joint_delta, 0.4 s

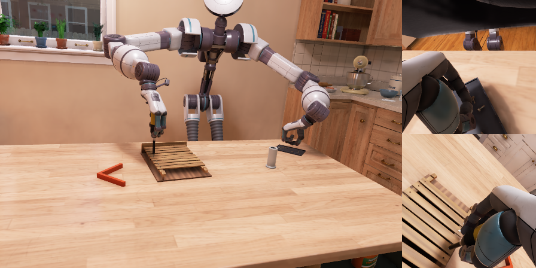R joints 91 67 -81 87 74 -51 10, 771 -494 151, -11 -9 -99, 97 21 -12, 20, tips 22 39 153, 34 78 154, 9 80 154. L joints 79 39 -70 72 99 -101 -105, 656 262 31, -11 13 -98, 76 65 0, 0, tips 24 -50 133, 28 -65 135, 9 -55 88. Torso joints 491. Base. Camera 2050 -702 539, -91 30 -29, 29 96 8

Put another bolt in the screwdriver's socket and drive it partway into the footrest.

R499495503489521503458486t501524492i498491497m499487495 Lt500498499i500501499m500500500
